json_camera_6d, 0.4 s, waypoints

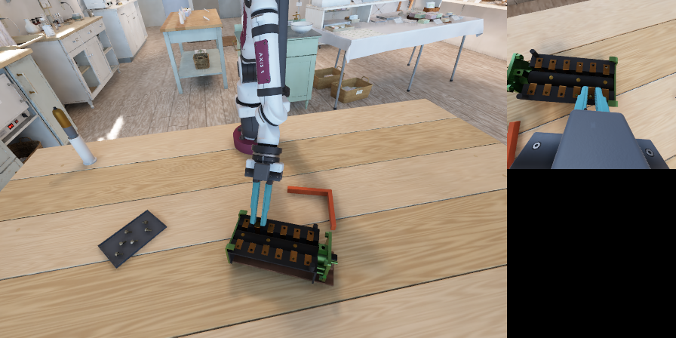R 12 117 541, -11 99 12, -96 -14 22, 13. Camera 539, -4 -75 -66
{"arm": {"position": [0.012, 0.117, 0.541], "rotation": [-0.237, 0.086, -0.968, -0.965, -0.137, 0.224], "gripper": 0.013}}

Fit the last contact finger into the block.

{"arm": {"position": [0.012, 0.121, 0.544], "rotation": [-0.237, 0.086, -0.968, -0.965, -0.137, 0.224], "gripper": 0.009}}
